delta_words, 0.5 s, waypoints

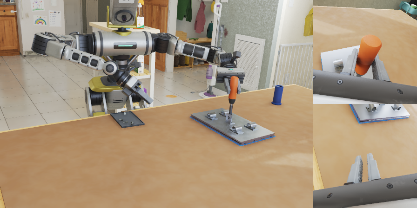R -10 451 1297, 78 61 -10, 24 -44 -86, 12. L 321 371 1234, 1 38 -92, -100 1 0, 30. Base. Camera 1285, 2 34 94, 100 -4 0

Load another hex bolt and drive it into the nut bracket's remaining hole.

R left 25 down 5 near 39 tipnear 19 ccw 11 tipleft 23 L down 10 tipaway 1 close 10 B500500500
